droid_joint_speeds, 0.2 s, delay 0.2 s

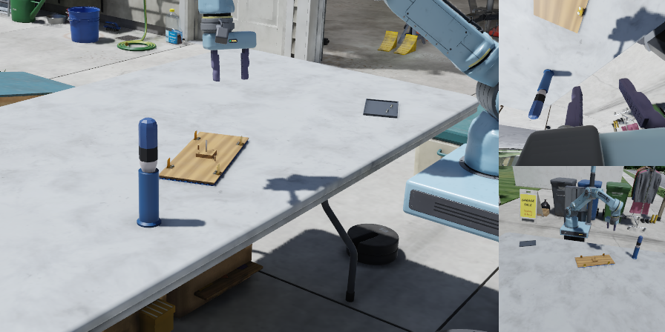R joints -44 47 -5 55 -17 99 40, 516 444 251, -15 9 -98, -54 -84 0, 50. Torso joints 461. Base. Camera -468 1676 680, 55 -75 -37, -80 -60 4

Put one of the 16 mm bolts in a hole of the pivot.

[0.01, -0.02, 0.00, 0.03, 0.01, -0.02, -0.01, 0.30, 0.000, 0.000, -0.013, 0.00]
